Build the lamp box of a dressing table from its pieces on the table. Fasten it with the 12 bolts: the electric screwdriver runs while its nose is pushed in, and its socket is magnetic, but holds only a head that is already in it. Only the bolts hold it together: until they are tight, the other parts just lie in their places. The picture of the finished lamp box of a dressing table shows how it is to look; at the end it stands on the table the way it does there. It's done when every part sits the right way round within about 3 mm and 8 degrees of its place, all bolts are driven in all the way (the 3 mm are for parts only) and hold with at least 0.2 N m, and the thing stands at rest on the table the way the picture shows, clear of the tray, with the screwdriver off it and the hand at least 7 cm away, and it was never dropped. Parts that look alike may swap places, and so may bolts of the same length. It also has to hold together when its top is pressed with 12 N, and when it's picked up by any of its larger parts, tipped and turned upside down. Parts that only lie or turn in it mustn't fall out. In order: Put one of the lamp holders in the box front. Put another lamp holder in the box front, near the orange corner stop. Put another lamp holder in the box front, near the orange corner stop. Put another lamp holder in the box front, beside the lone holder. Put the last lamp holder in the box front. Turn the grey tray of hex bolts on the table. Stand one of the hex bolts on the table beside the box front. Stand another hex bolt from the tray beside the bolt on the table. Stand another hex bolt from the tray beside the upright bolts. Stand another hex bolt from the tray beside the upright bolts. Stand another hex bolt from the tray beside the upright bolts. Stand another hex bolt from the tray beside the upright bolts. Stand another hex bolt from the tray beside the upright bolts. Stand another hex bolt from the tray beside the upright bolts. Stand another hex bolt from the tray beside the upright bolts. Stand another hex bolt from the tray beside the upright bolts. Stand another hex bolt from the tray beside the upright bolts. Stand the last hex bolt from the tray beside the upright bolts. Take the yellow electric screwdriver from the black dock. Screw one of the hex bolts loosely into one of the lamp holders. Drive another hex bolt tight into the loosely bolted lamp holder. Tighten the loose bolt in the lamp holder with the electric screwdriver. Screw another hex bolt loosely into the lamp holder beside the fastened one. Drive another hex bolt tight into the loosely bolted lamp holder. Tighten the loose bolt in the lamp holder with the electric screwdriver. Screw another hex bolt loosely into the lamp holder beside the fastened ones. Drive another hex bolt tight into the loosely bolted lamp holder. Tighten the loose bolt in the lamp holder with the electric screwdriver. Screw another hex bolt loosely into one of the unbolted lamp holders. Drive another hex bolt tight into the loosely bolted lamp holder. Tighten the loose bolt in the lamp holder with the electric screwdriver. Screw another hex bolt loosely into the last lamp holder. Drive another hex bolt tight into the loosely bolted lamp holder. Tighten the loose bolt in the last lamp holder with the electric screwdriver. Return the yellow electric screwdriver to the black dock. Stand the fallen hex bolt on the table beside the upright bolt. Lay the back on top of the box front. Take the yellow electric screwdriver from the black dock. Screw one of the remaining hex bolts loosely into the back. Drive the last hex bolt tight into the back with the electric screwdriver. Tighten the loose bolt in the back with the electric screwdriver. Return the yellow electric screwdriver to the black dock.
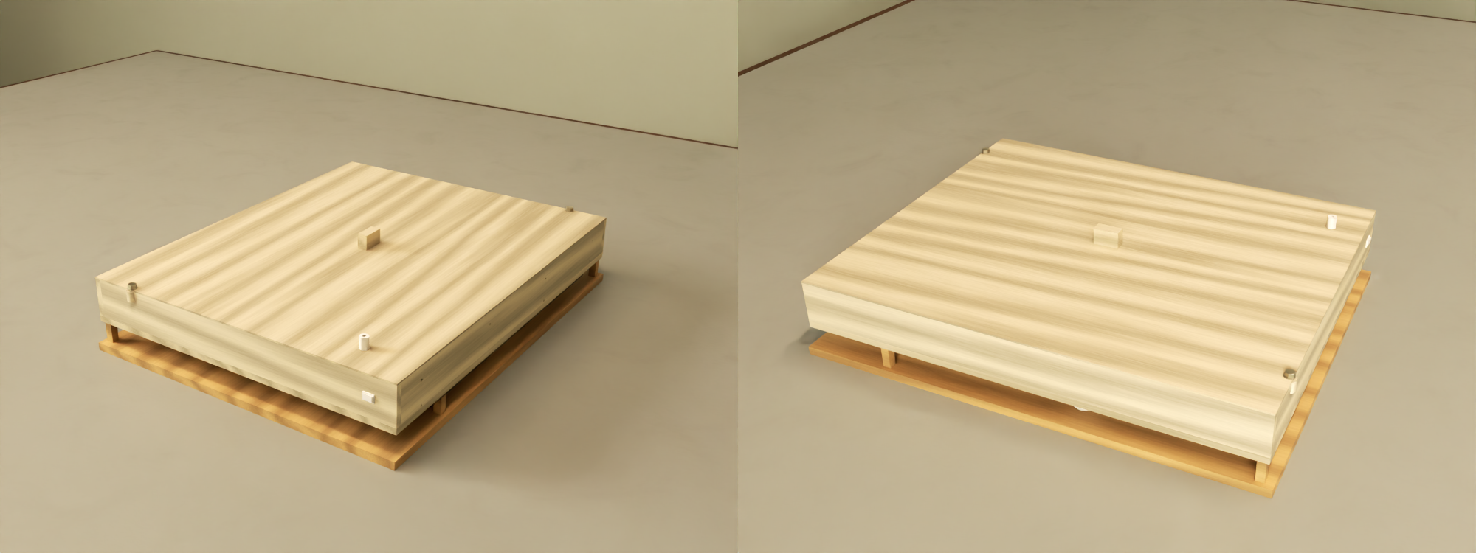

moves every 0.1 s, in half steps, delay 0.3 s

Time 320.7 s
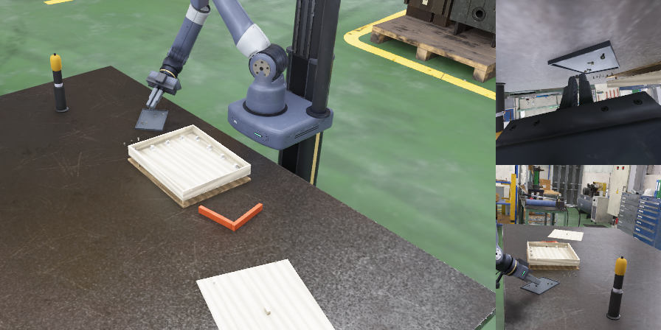C533 R425758742465558427593518469006e473645773

R503498472525452533500
R503500472523452532500
R502500474524452530500
R502500474524450530500
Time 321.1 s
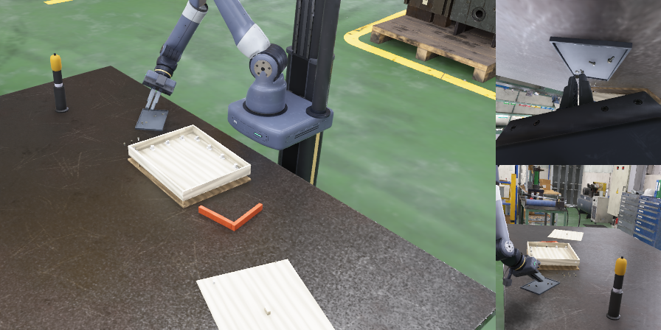C533 R426758737475566429590543508006e473642766

R502500474522450530500
R502500474520450529500
R502500474520450529500
R502502474520450529500
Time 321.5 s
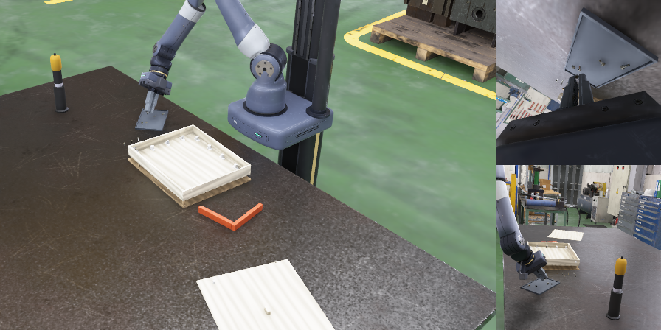C533 R426758731484573434567557547006e474640760

R502500474517448531500
R502500474516448528500
R502500474516448528500
R502500474516448528500
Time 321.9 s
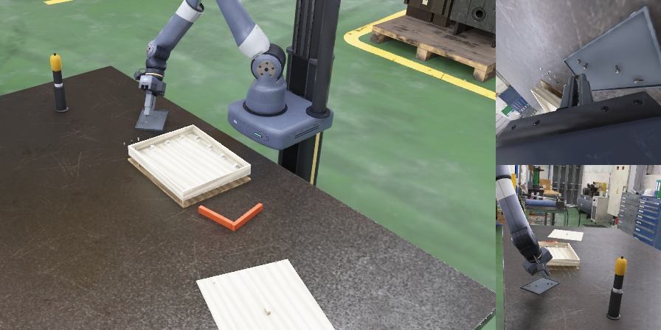C533 R426758725491580441529559575006e475639753

R502500474516446528500
R502500474516446527500
R500502473516446527500
R502502474514446526500
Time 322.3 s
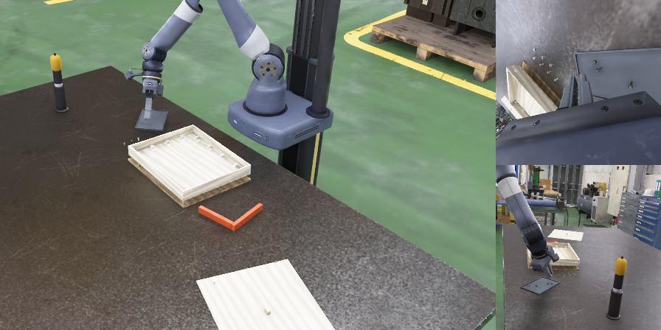C533 R426758719494585448484550585006e476637748

R502502476513446524500
R502502474513444524500
R502504474513444524500
R502504474513444524500
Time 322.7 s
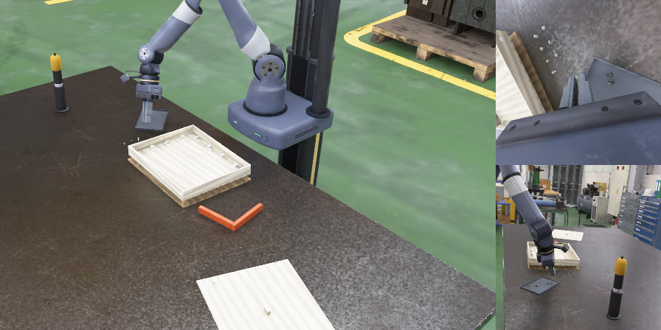C533 R426759713496590457442533574006e477637742

R502506474513444524500
R502510476512448519500
R503516478511454515500
R501518486508468510500
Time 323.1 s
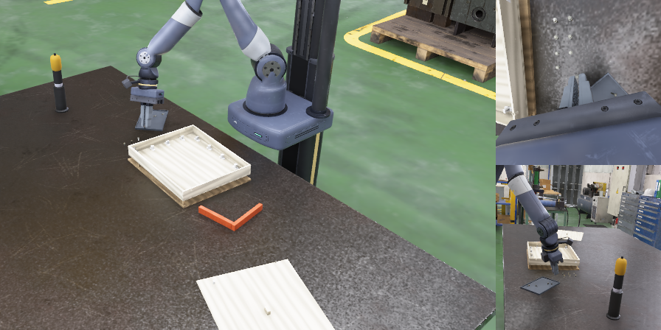C533 R427760707497594465412514545006e477637737

R501516494503486505500
R502514499
R502510500
R500506502
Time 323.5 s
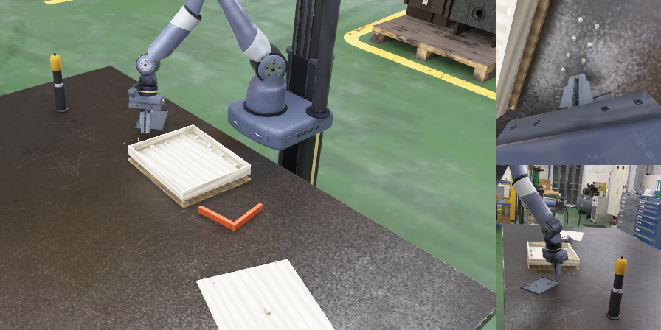C533 R427763703496596471401500513006e476638732

hold
hold
R502500500
hold
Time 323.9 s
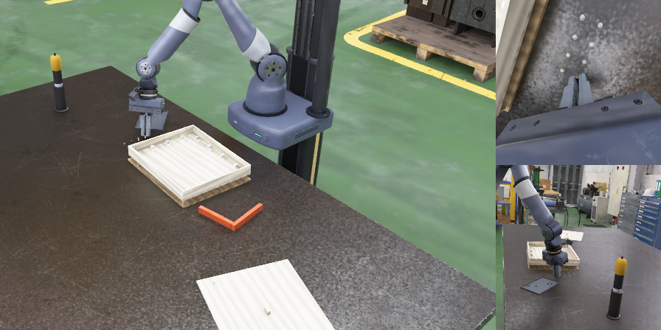C533 R427765703497596471401500512006e475639731

hold
R502500500500498500510
hold
hold
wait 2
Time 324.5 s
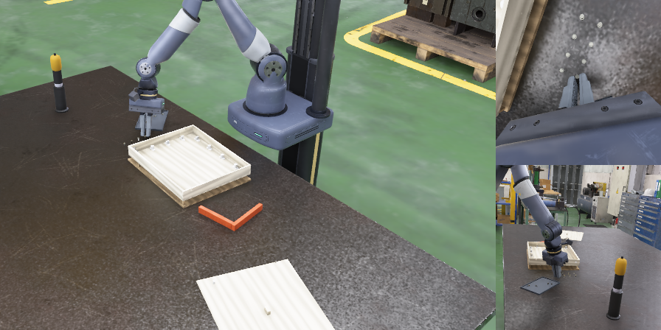C533 R427766703497596471401500511012e475639731

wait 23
R500498500
R500494500
R500488500
R501478502
R501470502
R502470500
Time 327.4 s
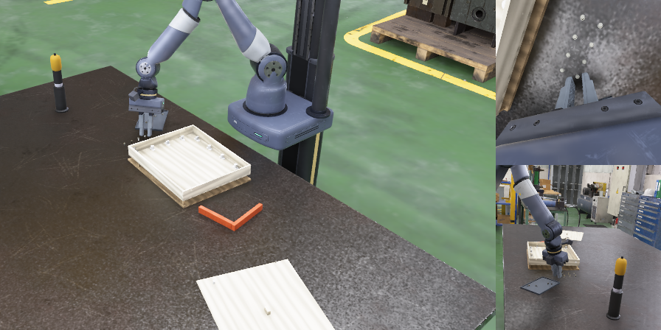C533 R427765702497596471401500511016e475639731

R502476500
R502484500
hold
R500496500
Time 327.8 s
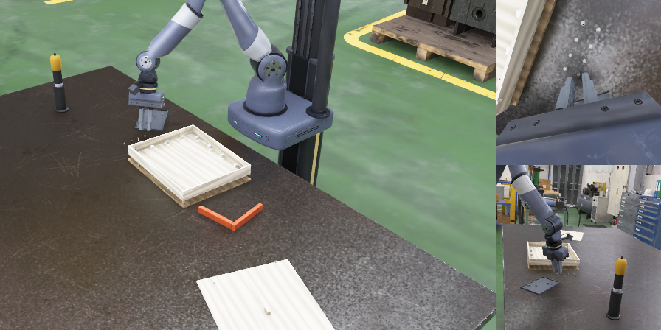C533 R427759703496596471401500511016e479636732

R500498500
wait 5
B500496500
B500483500
B500467500
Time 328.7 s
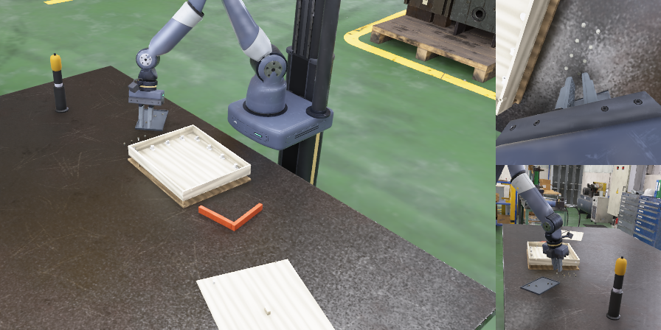C533 R427758703497596471401500511016e480635733

B500455500
B499452499
B499457499
B500468500
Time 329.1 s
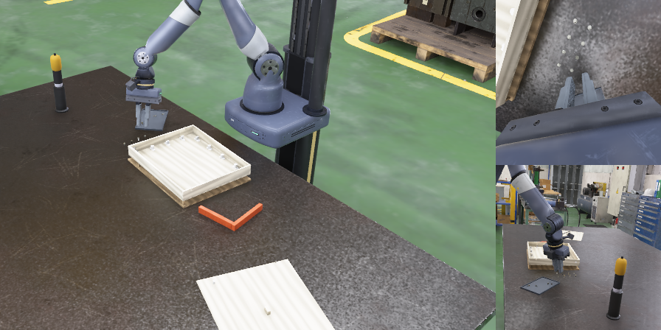C533 R422757707496596471401500511016e475635738

B500484500
hold
hold
hold
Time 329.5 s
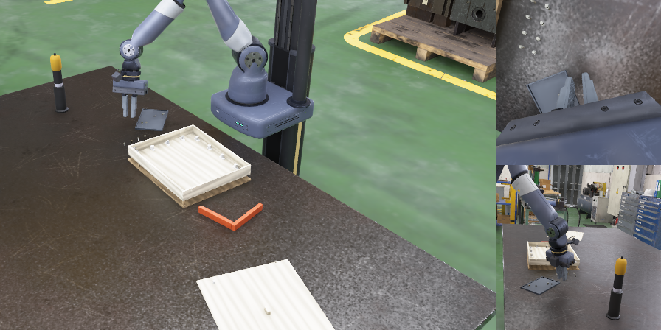C533 R409758722497596471401500511016e463635752

hold
hold
hold
hold
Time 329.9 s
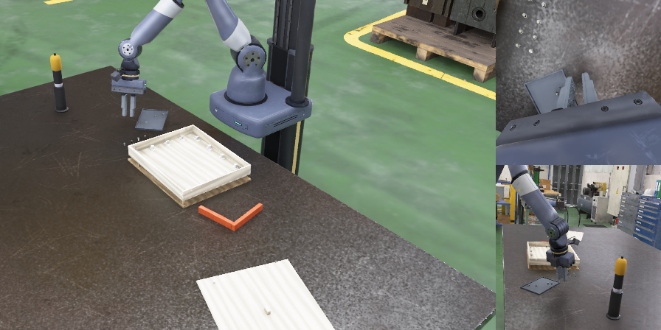C533 R409758722497596471401500511016e462635752

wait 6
R502498500502500500504
R503494503504496501500
R507492506512490503500
R514492510526482502500
R520494513540476504500
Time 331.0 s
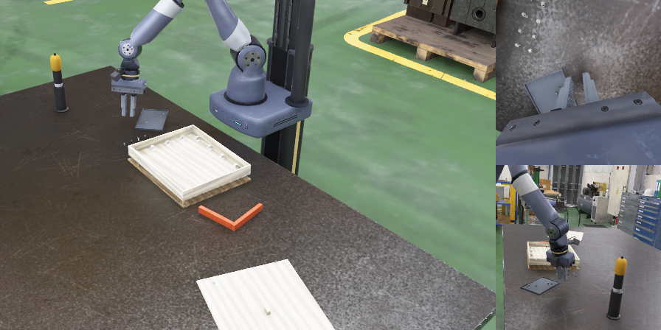C533 R409757722497596472401500511020e462635752

R521496515548472507500
R521498517551468510500
R521500517551466512500
R521500517550468514500
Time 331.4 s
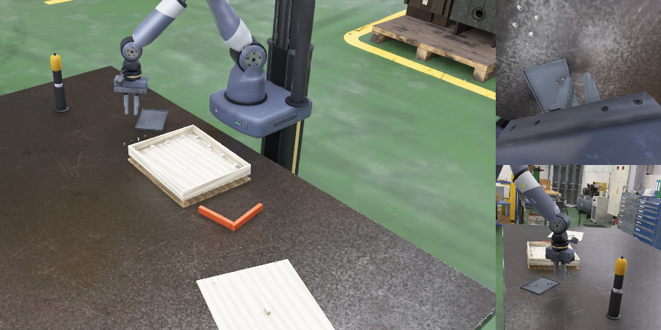C533 R412756724497600494400496496020e466634749

R521500517549466518500
R519500515549464520500
R519500515545462519500
R517500516542460521500
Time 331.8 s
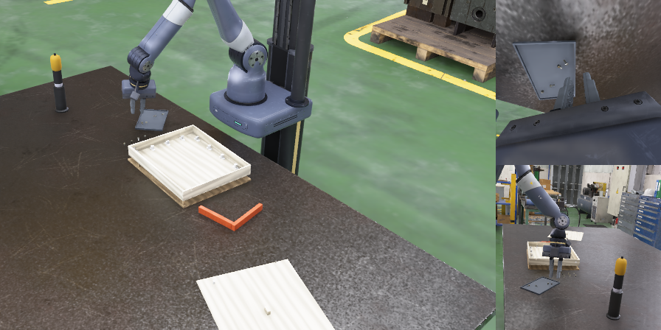C533 R417756728484594529405494469020e470634740

R519502517540458522500
R519502515538456522500
R519500517535452519500
R519500517529450517500
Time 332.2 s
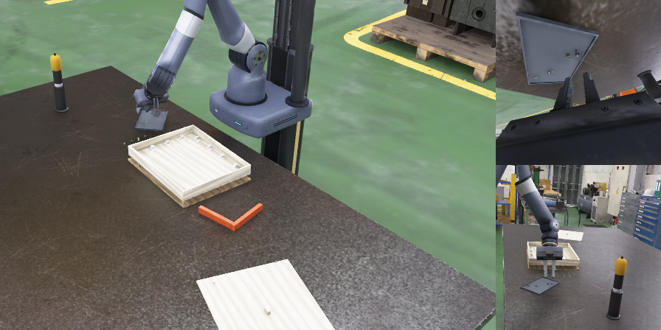C533 R421756731458576550420495440020e473636730

R521502517525448516500
R521502517518448512500
R521504517508450508500
R522506518500456502500
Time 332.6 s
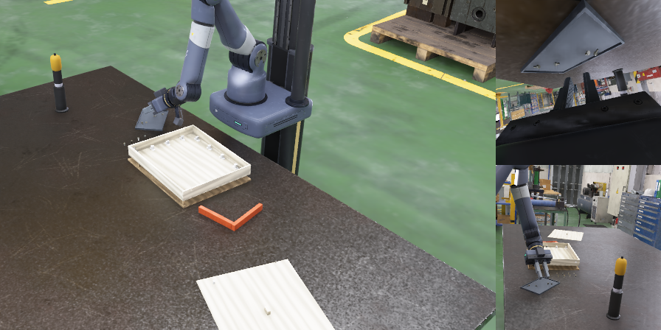C533 R425757734431556545447503415020e475640721

R521508517492466498500
R517510514489476495500
R510510509491486496500
R505508503495494497500
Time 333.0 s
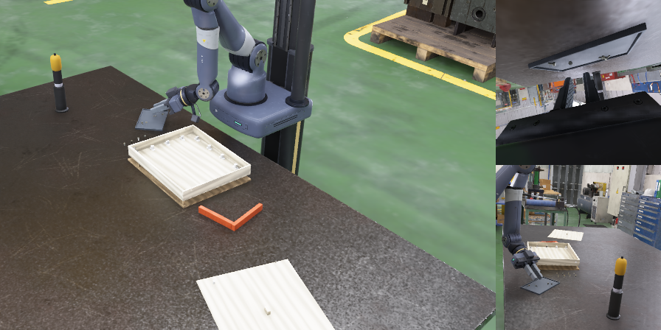C533 R430758738416551521479505402020e472644717

hold
hold
hold
hold
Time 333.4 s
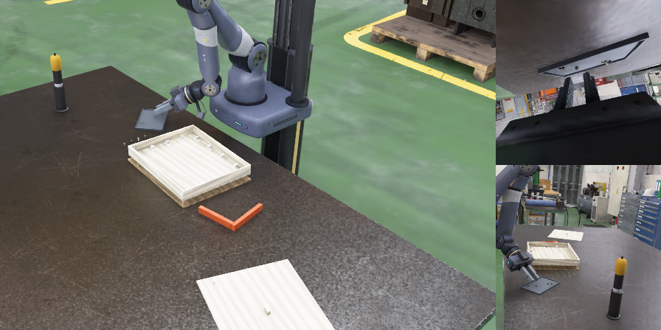C533 R432760739417554510488500401020e467646719

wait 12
R500500502500500500490
R496502501
R492504500
R490506500
R490508500
R494512501
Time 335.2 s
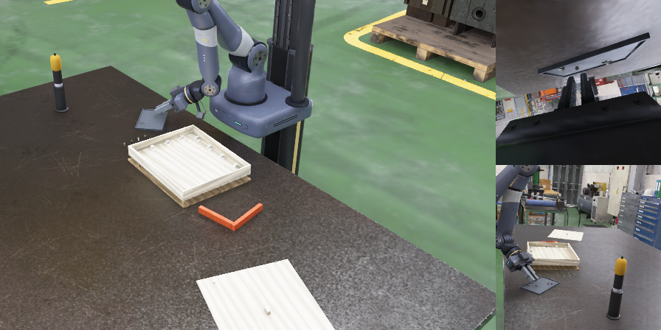C533 R432760739417554510488500401010e466646719

R498514501
R500510500
R502506500
hold
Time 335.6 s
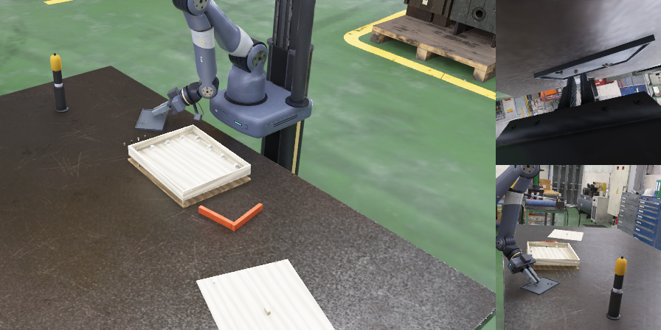C533 R430762739417554510488500401010e464648719

hold
hold
hold
hold
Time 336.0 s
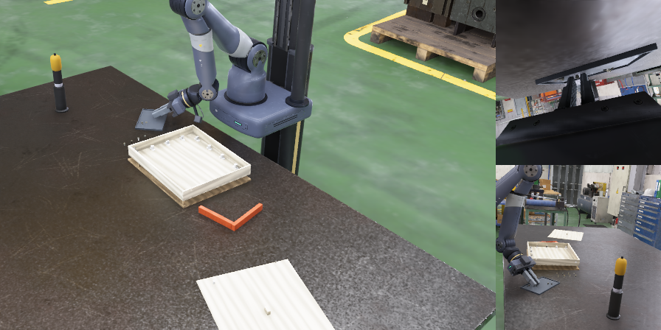C533 R430764739417554510488500401010e462651718

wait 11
R500500502500500500497
R500500502500500500507
hold
R500498500500500500497
hold
hold
